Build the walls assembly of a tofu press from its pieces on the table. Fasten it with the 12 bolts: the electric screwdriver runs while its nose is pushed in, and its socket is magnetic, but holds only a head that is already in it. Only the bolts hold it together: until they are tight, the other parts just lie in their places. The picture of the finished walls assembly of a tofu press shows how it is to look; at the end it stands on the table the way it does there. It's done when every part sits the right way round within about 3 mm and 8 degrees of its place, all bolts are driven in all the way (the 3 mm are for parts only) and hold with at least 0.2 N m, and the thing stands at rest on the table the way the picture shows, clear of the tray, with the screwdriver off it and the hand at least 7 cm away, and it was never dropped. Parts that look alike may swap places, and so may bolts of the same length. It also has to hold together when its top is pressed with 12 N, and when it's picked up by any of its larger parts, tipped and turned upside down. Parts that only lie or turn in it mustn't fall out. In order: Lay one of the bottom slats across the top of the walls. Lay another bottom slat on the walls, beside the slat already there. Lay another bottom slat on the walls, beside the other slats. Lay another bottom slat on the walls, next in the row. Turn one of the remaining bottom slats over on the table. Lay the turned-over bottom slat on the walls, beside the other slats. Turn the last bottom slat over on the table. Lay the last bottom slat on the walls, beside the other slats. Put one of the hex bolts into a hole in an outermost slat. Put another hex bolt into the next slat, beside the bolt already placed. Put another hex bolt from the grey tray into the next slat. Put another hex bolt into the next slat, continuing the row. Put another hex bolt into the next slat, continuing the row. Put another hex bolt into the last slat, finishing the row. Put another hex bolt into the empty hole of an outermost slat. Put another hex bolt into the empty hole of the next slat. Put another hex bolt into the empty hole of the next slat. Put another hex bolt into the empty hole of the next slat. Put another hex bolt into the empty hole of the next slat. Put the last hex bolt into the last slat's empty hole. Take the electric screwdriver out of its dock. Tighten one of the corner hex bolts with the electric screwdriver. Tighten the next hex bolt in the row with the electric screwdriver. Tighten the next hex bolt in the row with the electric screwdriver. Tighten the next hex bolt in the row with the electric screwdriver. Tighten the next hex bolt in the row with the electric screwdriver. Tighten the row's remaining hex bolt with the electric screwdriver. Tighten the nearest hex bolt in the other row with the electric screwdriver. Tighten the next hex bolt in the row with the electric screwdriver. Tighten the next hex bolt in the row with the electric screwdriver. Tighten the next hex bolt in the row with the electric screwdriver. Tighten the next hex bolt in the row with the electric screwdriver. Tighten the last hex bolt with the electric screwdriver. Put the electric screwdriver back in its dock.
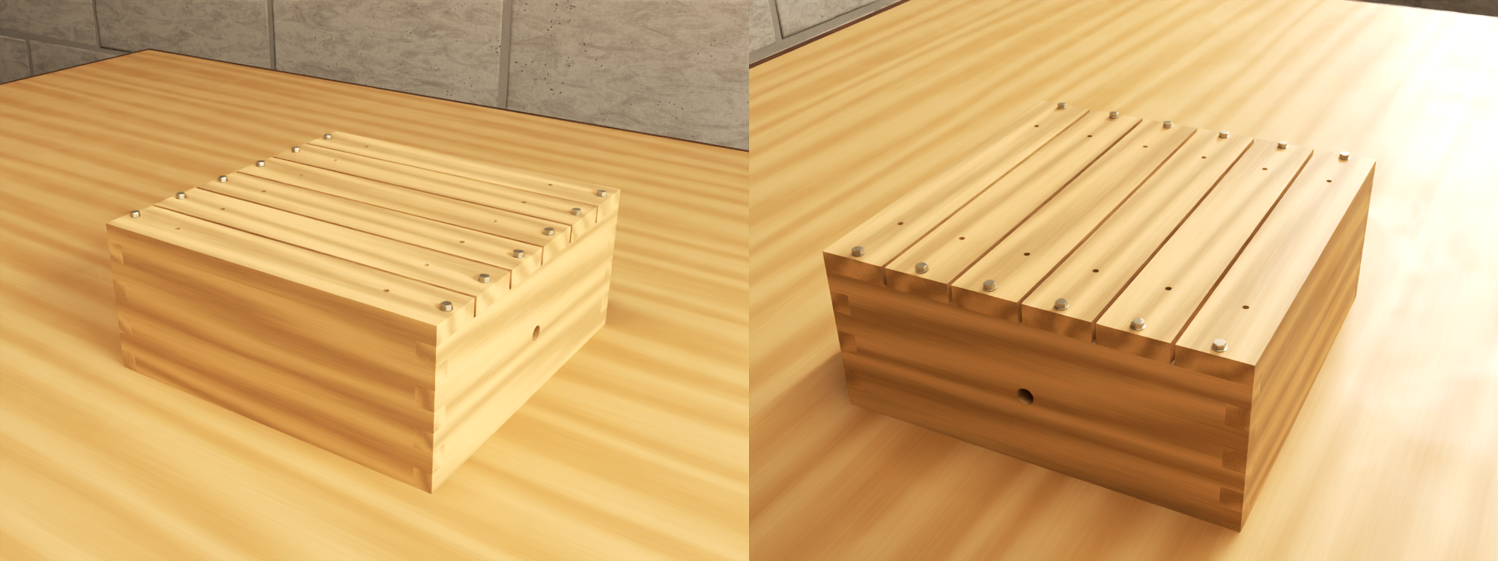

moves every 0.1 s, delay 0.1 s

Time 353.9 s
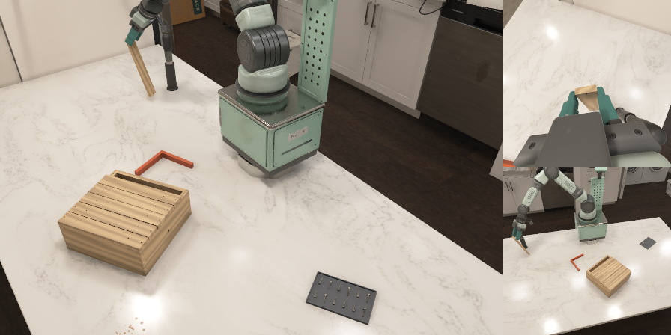C538 R391669651443580518530500595037e478569609

R492507502505500517500
R507511497505500518500
R520511494505500517500
R527509492504500513500
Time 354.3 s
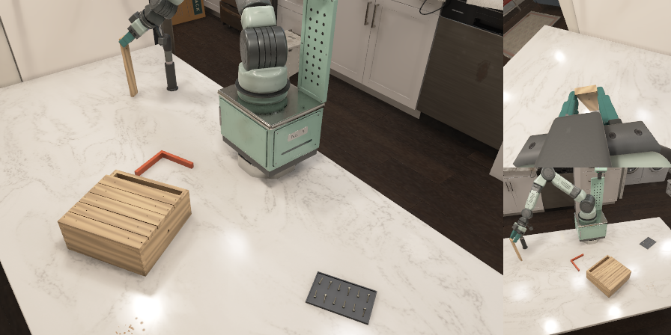C538 R387672652426563524530500595037e492582625

R535509491502500509500
R540510489
R543514488
R543518486
